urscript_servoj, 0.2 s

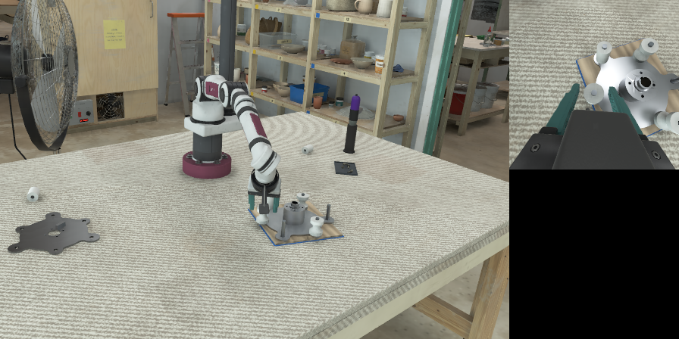R joints 21 75 41 -30 125 159, 418 -96 815, -45 42 -79, 71 71 -2, 52. Camera 1332 -920 1419, -70 60 -37, 63 77 6
servoj([0.3590, 1.3032, 0.7102, -0.5203, 2.1739, 2.7821])
rq_move(89)

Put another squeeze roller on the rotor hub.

servoj([0.3463, 1.2386, 0.7571, -0.5246, 2.1836, 2.7711])
